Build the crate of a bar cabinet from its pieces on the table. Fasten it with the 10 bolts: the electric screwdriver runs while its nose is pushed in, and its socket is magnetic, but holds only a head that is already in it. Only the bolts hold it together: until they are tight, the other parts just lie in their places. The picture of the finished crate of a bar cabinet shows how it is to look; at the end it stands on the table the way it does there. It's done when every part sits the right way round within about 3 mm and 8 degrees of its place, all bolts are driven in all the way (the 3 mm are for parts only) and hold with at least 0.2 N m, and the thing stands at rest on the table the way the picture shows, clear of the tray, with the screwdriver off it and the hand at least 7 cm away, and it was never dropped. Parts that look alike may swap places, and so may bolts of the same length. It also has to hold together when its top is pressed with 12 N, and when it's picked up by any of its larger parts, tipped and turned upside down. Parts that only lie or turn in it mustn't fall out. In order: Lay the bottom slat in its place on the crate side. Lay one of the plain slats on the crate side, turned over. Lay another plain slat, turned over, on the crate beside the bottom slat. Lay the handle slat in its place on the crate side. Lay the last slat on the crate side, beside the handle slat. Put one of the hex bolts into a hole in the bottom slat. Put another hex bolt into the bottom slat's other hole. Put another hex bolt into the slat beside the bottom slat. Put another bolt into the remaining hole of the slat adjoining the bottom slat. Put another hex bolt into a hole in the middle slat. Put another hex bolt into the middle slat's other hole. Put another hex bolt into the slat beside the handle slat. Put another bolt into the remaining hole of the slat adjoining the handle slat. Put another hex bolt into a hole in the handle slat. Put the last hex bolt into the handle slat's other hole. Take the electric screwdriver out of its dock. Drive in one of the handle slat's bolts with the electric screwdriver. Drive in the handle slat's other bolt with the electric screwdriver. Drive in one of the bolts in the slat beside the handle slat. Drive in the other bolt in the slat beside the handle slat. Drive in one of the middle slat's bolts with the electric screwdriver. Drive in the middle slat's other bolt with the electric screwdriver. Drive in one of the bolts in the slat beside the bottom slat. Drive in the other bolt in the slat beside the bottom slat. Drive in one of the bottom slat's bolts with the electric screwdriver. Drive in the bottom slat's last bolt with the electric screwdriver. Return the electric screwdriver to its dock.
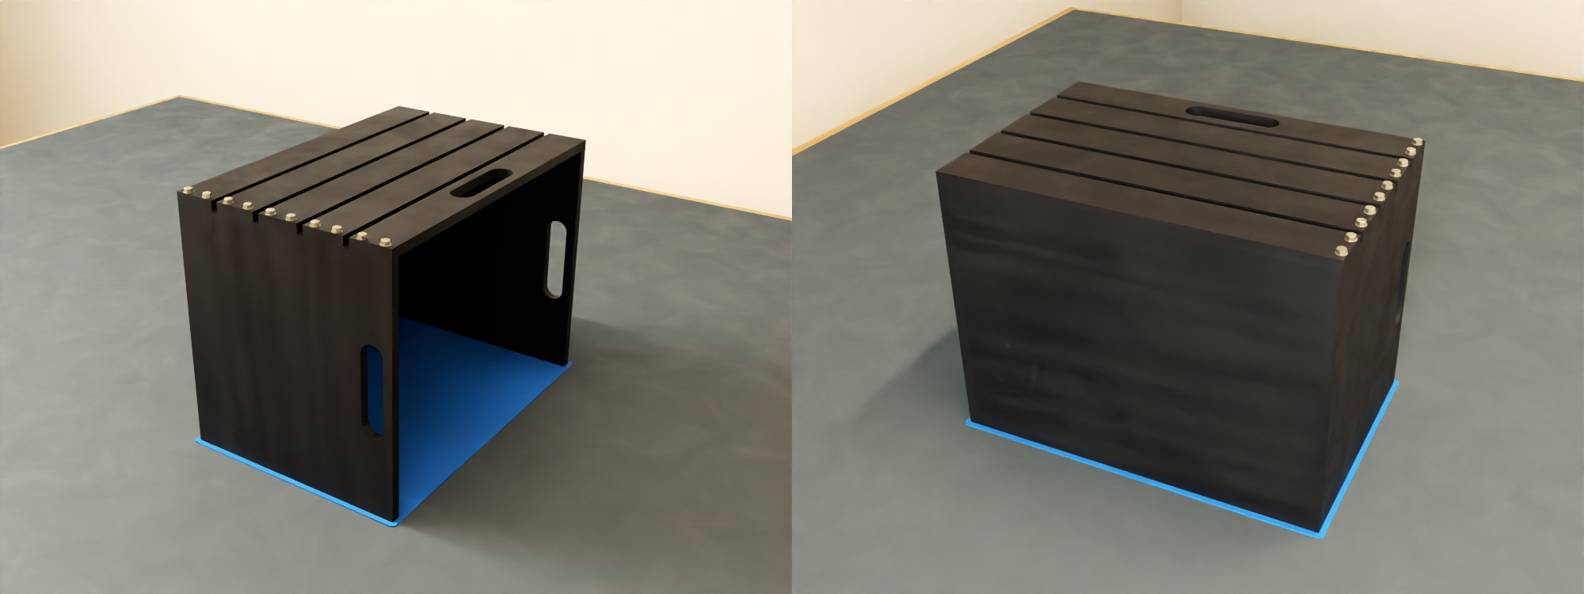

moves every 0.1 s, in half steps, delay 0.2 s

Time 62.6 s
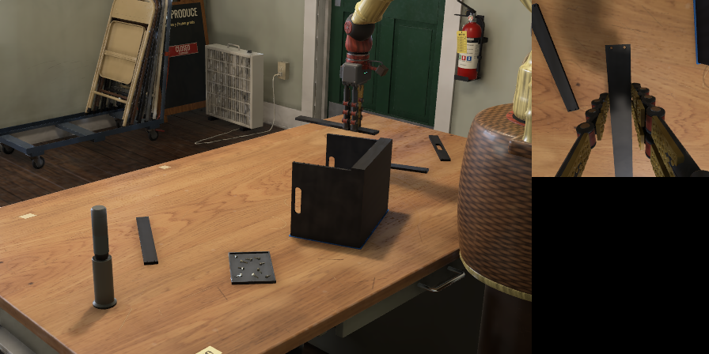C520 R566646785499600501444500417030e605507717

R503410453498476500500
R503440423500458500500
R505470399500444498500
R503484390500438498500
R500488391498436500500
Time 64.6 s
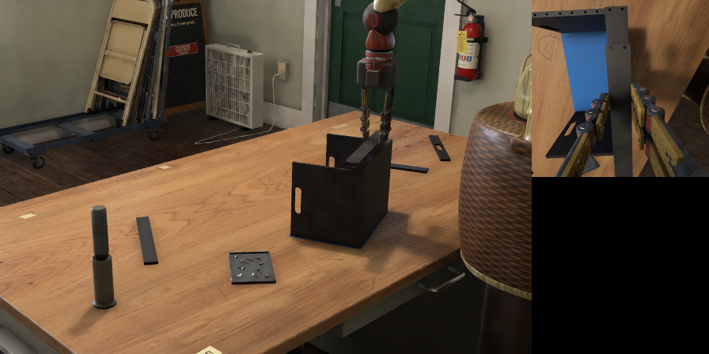C520 R568631697501600500592499462030e608469667

hold
hold
hold
hold
hold
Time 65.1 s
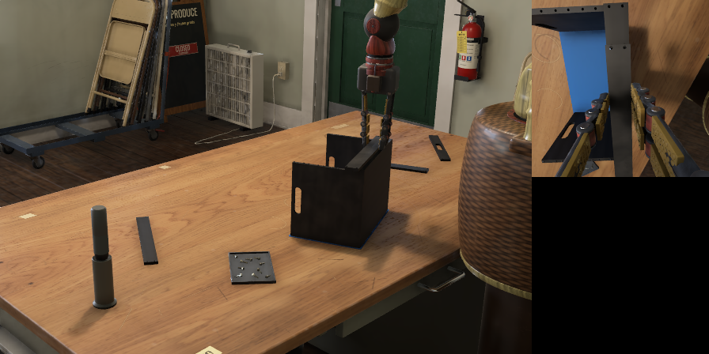C520 R568634697500600500592499461030e606471669

hold
hold
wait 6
R502500500
R502504498
R502506498
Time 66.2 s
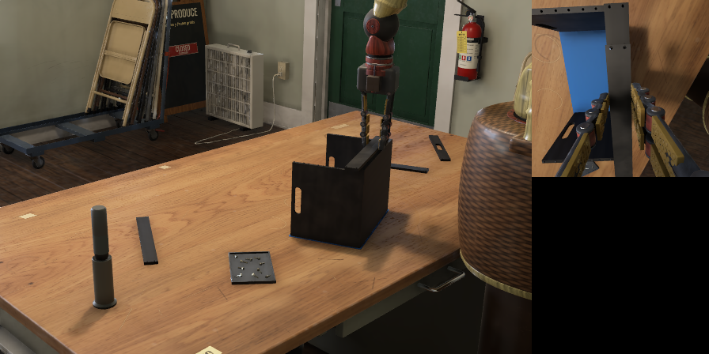C520 R568634697501600500592499461030e606471669

R504506501
R503506503
R503506503
R504506501
R504506499
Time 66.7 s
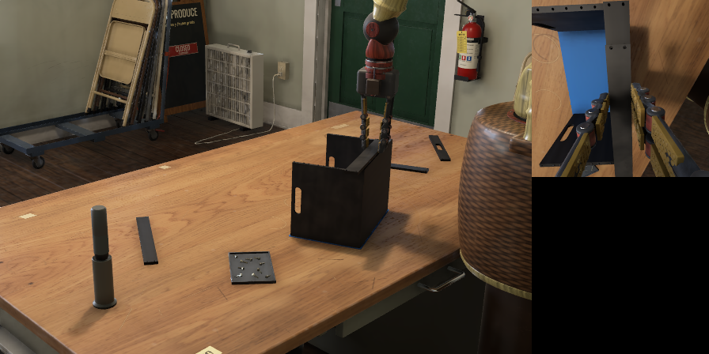C520 R568636697501600499592499461030e604473670

R504496499
hold
hold
hold
hold
